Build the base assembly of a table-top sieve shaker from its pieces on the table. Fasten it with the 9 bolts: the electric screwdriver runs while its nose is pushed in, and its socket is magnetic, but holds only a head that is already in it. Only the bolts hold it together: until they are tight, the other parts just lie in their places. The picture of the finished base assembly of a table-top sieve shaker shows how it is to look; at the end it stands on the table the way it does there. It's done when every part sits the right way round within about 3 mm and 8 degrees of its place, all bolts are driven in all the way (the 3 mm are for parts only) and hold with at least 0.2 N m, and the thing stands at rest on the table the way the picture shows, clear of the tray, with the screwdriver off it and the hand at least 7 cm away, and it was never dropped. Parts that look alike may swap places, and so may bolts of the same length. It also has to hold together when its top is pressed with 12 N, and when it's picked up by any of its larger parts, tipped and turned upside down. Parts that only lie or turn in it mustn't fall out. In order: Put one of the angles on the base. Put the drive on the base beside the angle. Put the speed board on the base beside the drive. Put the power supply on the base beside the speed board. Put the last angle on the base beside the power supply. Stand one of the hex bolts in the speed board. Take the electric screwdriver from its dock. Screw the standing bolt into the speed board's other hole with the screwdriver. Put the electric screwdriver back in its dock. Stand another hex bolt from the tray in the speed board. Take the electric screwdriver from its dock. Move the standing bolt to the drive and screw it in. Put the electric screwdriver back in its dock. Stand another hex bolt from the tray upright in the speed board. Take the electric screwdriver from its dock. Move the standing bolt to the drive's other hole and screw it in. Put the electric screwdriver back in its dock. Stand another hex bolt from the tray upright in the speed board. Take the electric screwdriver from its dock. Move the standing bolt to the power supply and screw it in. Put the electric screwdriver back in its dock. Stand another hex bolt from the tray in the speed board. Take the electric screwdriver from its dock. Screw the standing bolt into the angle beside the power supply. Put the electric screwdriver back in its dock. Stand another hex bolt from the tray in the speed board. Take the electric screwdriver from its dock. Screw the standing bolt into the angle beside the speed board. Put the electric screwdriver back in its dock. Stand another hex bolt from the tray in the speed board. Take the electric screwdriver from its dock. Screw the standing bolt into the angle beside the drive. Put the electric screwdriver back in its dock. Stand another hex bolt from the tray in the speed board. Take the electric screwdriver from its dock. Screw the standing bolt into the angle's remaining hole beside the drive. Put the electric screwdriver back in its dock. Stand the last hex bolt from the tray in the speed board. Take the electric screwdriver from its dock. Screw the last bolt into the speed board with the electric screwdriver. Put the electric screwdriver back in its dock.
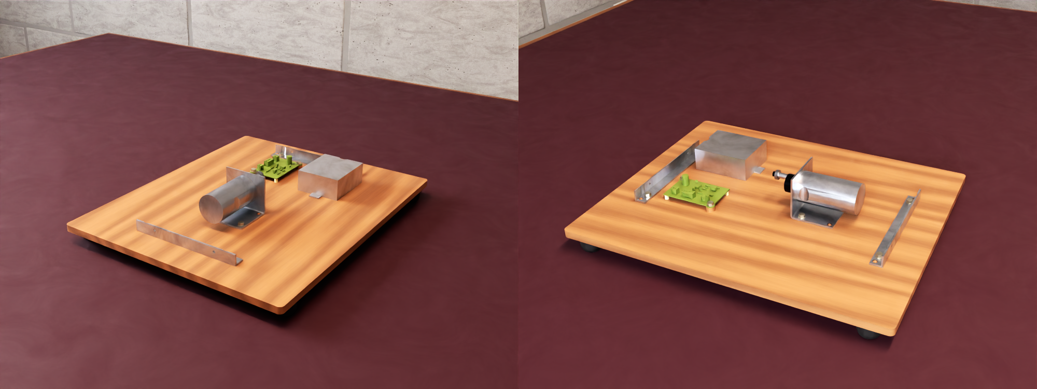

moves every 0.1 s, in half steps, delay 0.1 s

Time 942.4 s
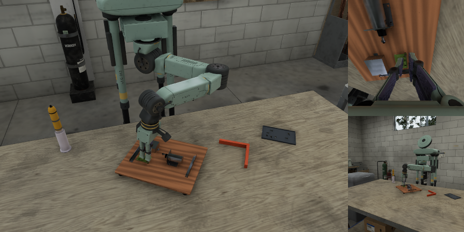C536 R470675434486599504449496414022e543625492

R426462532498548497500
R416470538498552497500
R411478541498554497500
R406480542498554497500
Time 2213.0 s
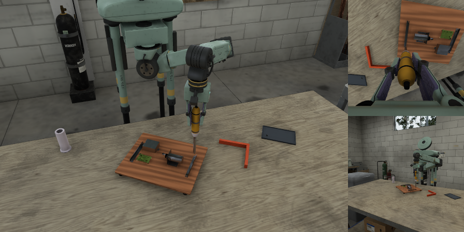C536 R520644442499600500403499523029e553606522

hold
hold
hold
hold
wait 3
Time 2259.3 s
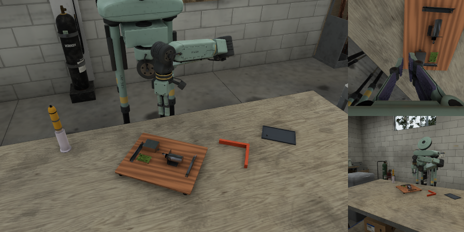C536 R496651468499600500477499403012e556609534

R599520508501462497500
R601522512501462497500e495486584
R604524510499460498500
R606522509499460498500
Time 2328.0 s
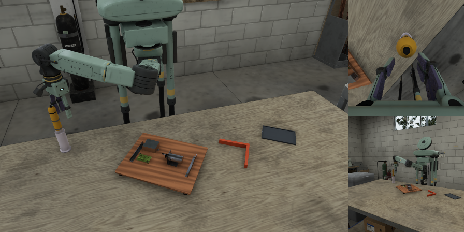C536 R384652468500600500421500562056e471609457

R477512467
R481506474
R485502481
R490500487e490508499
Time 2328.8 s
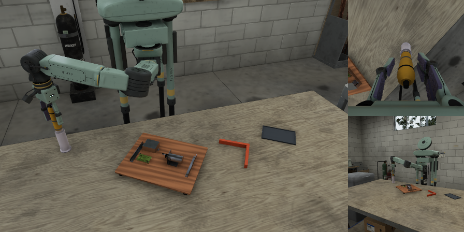C536 R378653461500600500421500561056e466611456

R500500500500500500460
R500500500500500500460
R500500500500500500460
R500500500500500500465
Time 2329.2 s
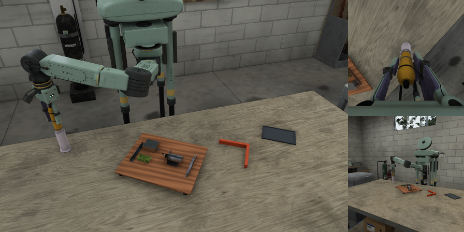C536 R378653461500600500421500561029e466611456

hold
hold
hold
hold
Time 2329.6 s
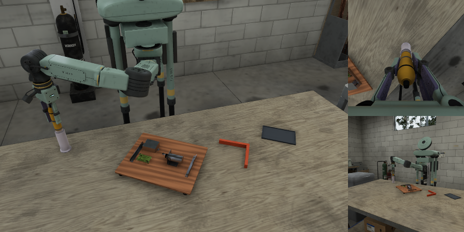C536 R378653461500600500421500561029e466611456

hold
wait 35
R500498500
R499488498
R497472499
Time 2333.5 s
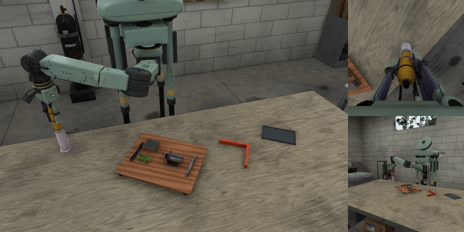C536 R378652461500600500421500561029e466611456

R498454501
R500440500
R502430499
R503424498
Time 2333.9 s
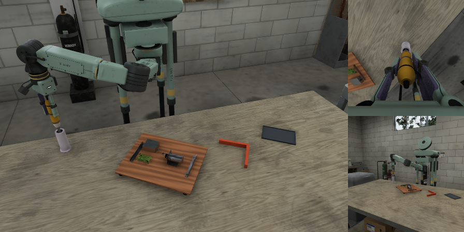C536 R378640460500600500421500562029e465604458

R504420500
R512430498
R528446493500498500500
R552466487500496500500
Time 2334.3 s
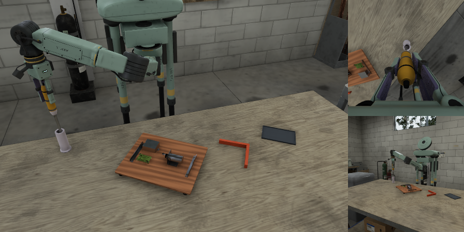C536 R381626460500600500421500561029e466597461

R575484483500494500500e566506499
R589498479500492500500
R593504477500492500500e594494516
R596508478501492497500e597486525
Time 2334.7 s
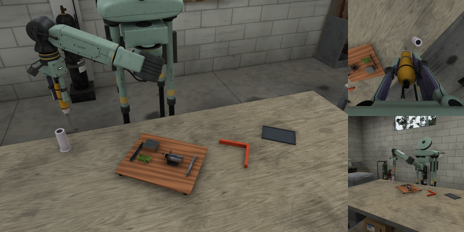C536 R399624455499600500418499557029e483598462

R600510478501492497500
R602512477500492500500
R601512475500492500500e588512530
R600510478502490499500e585494544
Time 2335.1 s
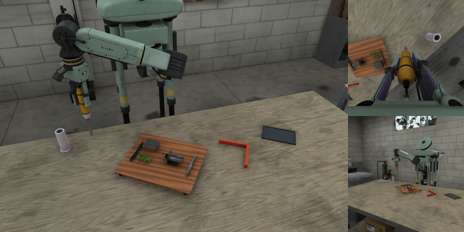C536 R424627449499600500414499551029e503599468

R600512478501490497500
R605514475499492498500e581504550
R607514474500492500500e577496560
R606510472502492499500
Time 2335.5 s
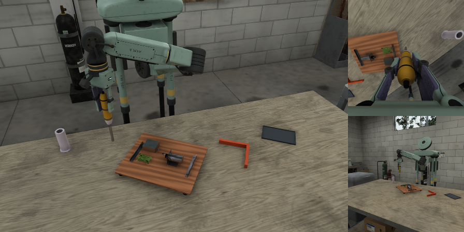C536 R443630444500600500411500546029e521599479

R602506472500492500500
R593512473500492500500e549508546
R587524476499492498500e546494552
R572532482499494498500
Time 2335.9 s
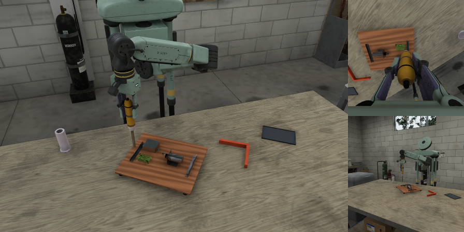C536 R466635437500600500408500540029e533601489

R557538486
R538536490500498500500
R522528494
R509518500
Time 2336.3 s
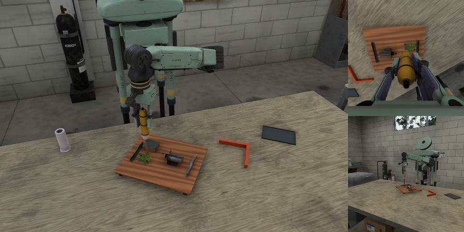C536 R474642435500600500408500539029e539605493

R503508501
hold
R500498500
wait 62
R498500497
R495500491501500502500
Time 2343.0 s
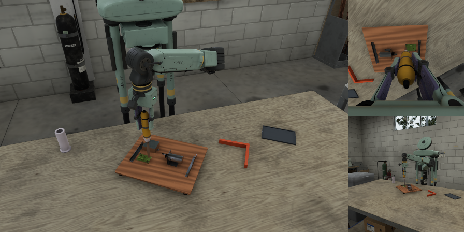C536 R474643435500600500408500539029e539606493

R493502488
R495506487
R497508490
R498508497
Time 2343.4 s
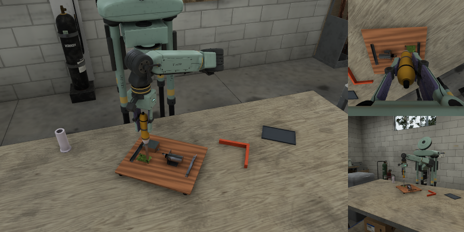C536 R473644433499600500408499539029e538607491

R500506500
hold
R500500500
hold
